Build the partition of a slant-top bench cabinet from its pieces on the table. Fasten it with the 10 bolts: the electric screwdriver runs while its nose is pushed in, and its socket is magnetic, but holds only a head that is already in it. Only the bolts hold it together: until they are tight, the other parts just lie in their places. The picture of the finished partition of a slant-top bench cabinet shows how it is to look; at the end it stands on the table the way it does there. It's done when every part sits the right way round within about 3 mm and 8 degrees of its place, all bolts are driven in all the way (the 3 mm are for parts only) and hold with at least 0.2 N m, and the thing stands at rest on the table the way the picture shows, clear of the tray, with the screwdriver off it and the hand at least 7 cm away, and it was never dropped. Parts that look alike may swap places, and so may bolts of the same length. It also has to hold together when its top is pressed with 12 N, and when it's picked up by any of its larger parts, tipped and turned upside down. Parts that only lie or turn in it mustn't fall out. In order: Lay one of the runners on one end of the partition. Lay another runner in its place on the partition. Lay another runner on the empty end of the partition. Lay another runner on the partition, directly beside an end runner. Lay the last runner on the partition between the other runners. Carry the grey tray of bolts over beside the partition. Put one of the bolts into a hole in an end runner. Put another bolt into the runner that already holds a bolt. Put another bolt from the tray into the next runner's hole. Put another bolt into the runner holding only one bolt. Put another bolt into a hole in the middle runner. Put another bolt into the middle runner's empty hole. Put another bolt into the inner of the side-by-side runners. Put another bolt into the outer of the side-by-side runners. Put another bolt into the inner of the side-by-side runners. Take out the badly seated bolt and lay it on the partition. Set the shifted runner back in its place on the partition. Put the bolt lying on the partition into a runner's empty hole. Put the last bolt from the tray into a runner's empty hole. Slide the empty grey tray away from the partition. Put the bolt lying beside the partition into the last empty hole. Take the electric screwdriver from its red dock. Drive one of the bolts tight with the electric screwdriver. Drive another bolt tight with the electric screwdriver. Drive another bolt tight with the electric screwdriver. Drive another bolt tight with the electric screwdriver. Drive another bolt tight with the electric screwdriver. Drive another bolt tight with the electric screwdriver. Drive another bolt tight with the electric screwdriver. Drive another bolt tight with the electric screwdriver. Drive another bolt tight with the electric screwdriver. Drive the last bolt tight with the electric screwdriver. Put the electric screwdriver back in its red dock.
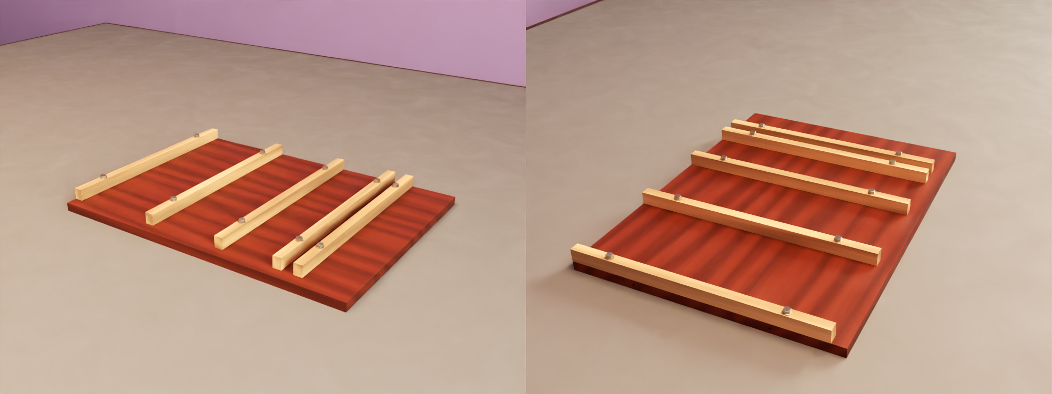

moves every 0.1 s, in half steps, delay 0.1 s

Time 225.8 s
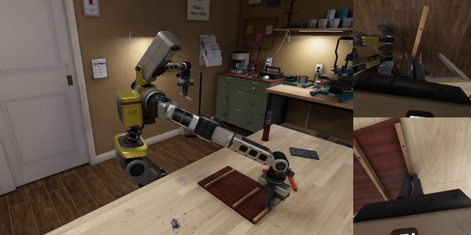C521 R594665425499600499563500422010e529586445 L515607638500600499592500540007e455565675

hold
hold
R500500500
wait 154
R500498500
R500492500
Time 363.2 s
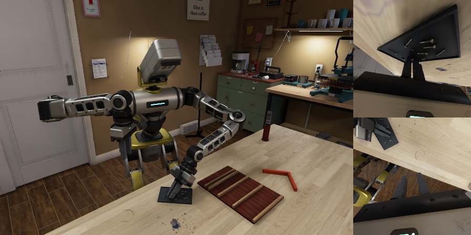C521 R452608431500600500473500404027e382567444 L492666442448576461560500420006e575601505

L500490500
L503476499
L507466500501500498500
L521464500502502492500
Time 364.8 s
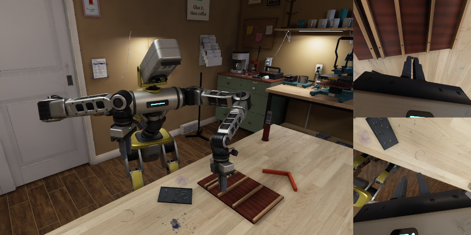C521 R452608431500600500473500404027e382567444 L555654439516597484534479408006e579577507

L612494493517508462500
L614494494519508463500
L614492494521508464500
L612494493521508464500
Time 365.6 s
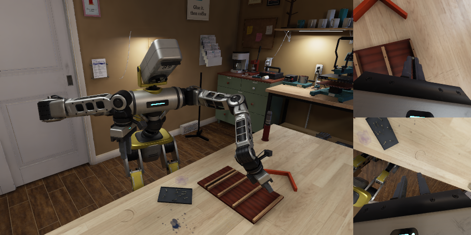C521 R452608431500600500473500404027e382567444 L602652436562578507516497401006e571580498

L539524500510502487500
L519524499504502493500
L504518500
L498512499
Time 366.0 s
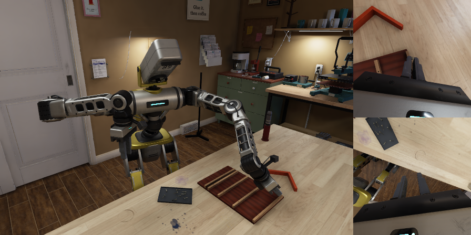C521 R452608431500600500473500404027e382567444 L608656436567573510515500401006e569584496

hold
L500502500
hold
hold
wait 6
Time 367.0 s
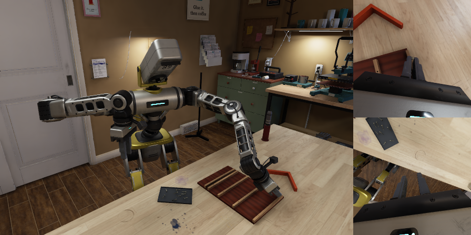C521 R452608431500600500473500404027e382567444 L607657436567573510515500401006e568585496

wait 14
L500504500
L499508502
L500510500
L500510500
L500510500
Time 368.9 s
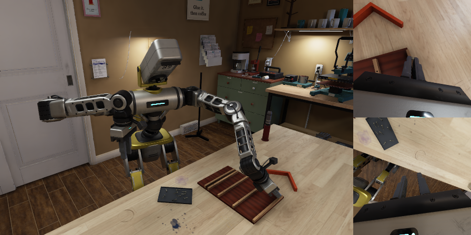C521 R452608431500600500473500404027e382567444 L607659436567573510515500401006e568586495

L500508500
L502506501
L502506501
L500506500
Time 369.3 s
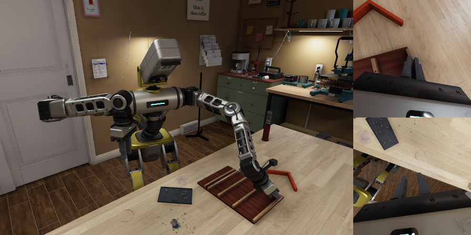C521 R452608431500600500473500404027e382567444 L607660436567573510515500401006e568587495

L500504500
hold
hold
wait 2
L500500500500500500515
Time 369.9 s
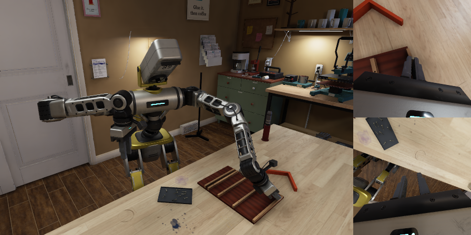C521 R452608431500600500473500404027e382567444 L608661437567573510515500401006e568588495

L500500500500500500505
hold
hold
hold
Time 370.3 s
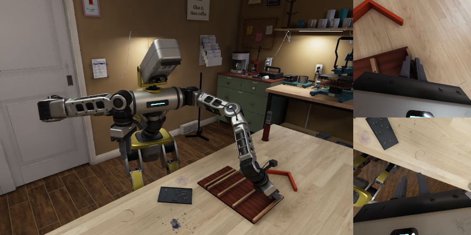C521 R452608431500600500473500404027e382567444 L608661437567573510515500401011e568588495

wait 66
L500498500
L500492500
L500484500
L497472501499500502500
L487464502495498504500
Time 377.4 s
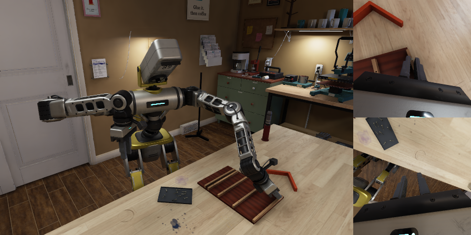C521 R452608431500600500473500404027e382567444 L608659437567573510514500401011e568587495

L467466504489496507500e526470524
L442476508483494513500
L421486510475492520500
L404494510470490524500
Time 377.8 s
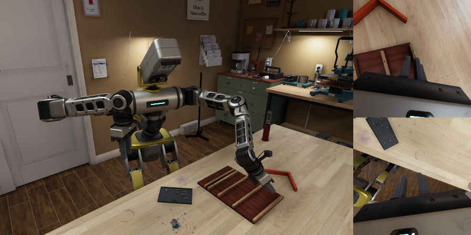C521 R452608431500600500473500404027e382567444 L598652438561579504518491402011e573580500

L395502511468486528500
L390506515469486530500
L390508515469486533500
L388508514471484534505
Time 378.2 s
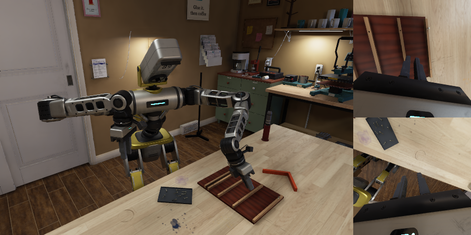C521 R452608431500600500473500404027e382567444 L575652441544589488531473409011e579577507

L386506513473484535500e510506515
L385504512475484536496
L385504512476484537500
L386504511476484537500
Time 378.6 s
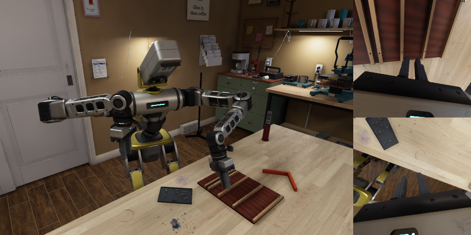C521 R452608431500600500473500404027e383568444 L547653444519594471552466422012e582579511

L389508513478484538500
L391506514482484540500
L391506514483484541500
L388504514485486542500e492538491
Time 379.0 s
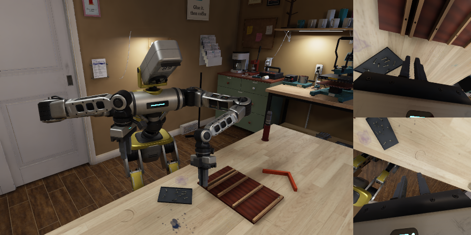C521 R452608431500600500473500404027e383567444 L523655447496591459570473434012e582587511

L387504516485486542500
L390504515488486541500
L401502512492488539500
L416500510492490534500
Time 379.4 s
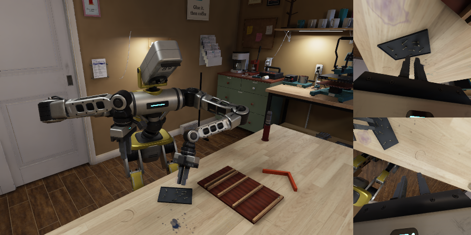C521 R452608431500600500473500404027e383568444 L502655450476583450581489442012e579595508

L440502507493494524500e483536497
L461502503497496514500
L484502500499498506500
L497502501
